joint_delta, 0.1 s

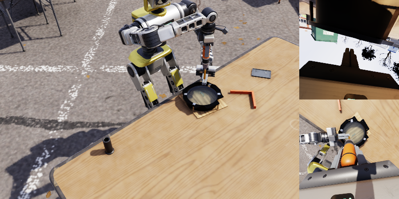R joints 113 10 -89 82 -68 98 23, 421 12 317, 0 0 -100, 77 -63 0, 36. L joints 0 31 -35 119 -130 16 -24, 414 18 104, 64 -76 -11, 77 64 -1, 2. Torso joints 368. Base. Camera 1278 -940 1188, -61 40 -68, 61 79 -8

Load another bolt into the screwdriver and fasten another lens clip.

R492503495510493490504490 L500500500500500499500498 B500500500
